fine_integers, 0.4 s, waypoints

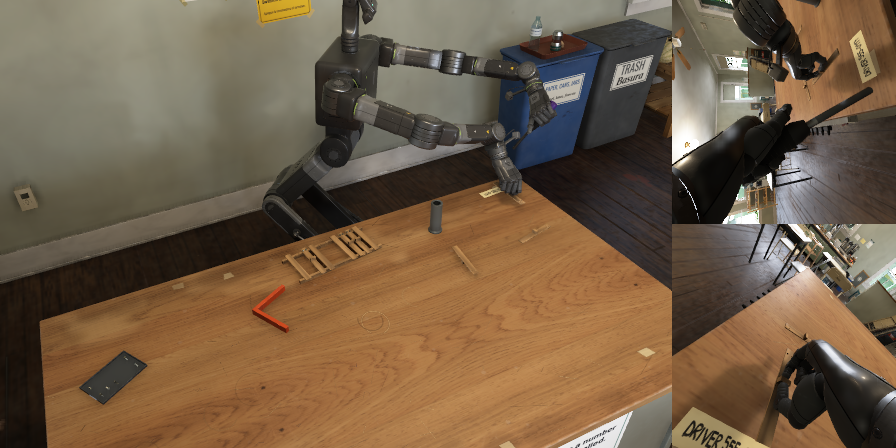R 626 -151 804, -1 0 -100, 72 -69 -1, 0, tips 18 36 106, 19 55 108, 7 44 66, -10 42 59, -21 41 53. L 740 55 970, 68 -17 -71, 19 98 -6, 0, tips 64 -96 79, 21 -30 75, 5 -27 64, -11 -25 60, -29 -45 74. Base. Camera 597 -1995 2001, -26 76 -59, 96 29 -5
62645,-15066,80418,-28842,-12318,83,0,1770,3578,10618,1870,5501,10784,674,4403,6624,-969,4151,5903,-2129,4096,5319,74015,5550,97038,1975,23615,-1583,0,6441,-9641,7880,2091,-2984,7485,469,-2679,6360,-1100,-2544,6018,-2887,-4527,7430,0,0,0

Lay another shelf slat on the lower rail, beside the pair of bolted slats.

57872,-19016,84462,-24710,-14491,3906,0,1823,3771,10558,1971,5210,10552,670,4407,6619,-978,4143,5943,-2119,4060,5366,73976,5545,97111,1976,23655,-1574,0,6420,-9604,7981,2125,-2987,7168,506,-2852,6201,-1068,-2687,5762,-2887,-4511,7395,-6,3,-1
